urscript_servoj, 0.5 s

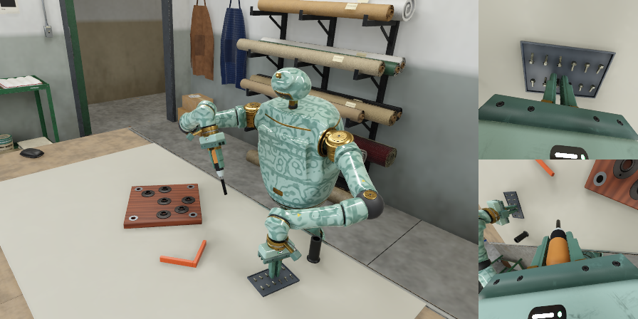R joints 93 32 -59 111 134 -115 117, 460 -56 256, 0 41 -91, 0 -91 -41, 31. L joints 80 57 -82 97 106 -97 143, 516 326 15, -1 0 -100, 96 -29 -1, 9. Torso joints 229. Base. Camera 1249 939 863, -61 -68 -42, -75 66 4
servoj([1.6277, 0.5553, -1.0288, 1.9446, 2.3454, -1.9989, 2.0430]) # right
rq_move(183) # right
servoj([1.4035, 0.9904, -1.4246, 1.6885, 1.8550, -1.6997, 2.4937]) # left
rq_move(234) # left
set_torso([0.229])
set_base([0.000, 0.000, 0.0000])

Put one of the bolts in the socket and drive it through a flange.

servoj([1.6292, 0.5560, -1.0281, 1.9450, 2.3475, -1.9990, 2.0434]) # right
rq_move(254) # right
servoj([1.4141, 0.9916, -1.4242, 1.6908, 1.8672, -1.7116, 2.4989]) # left
rq_move(255) # left
